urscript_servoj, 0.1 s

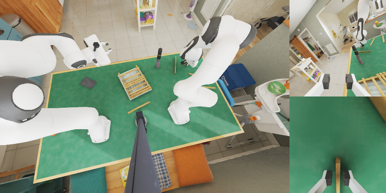R joints -35 31 5 130 -7 19 -136, 517 -614 21, 0 0 -100, 93 38 1, 21. L joints 6 -15 4 150 113 70 -169, 507 124 379, 34 -94 0, -81 -30 -50, 30. Camera -105 -12 887, 35 -7 -93, -21 -98 0
servoj([-0.6156, 0.5357, 0.0888, 2.2753, -0.1254, 0.3354, -2.3799]) # right
rq_move(189) # right
servoj([0.1085, -0.2583, 0.0729, 2.6216, 1.9780, 1.2251, -2.9545]) # left
rq_move(158) # left

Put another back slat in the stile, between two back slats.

servoj([-0.6145, 0.5415, 0.0876, 2.2729, -0.1265, 0.3316, -2.3788]) # right
